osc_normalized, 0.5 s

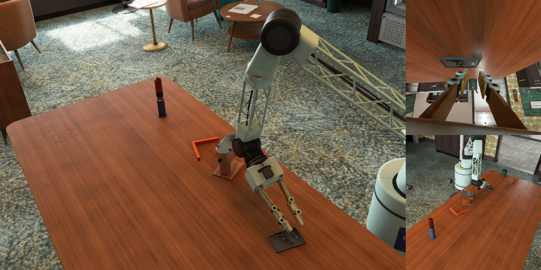R 238 -439 54, 65 60 -47, -60 78 16, 32. Base. Camera 1296 -429 1161, -79 -24 -57, -25 97 -6

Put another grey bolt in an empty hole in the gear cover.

[0.006, 0.000, -0.078, 0.000, 0.000, 0.000, 0.79, 0.000, 0.000, 0.000]
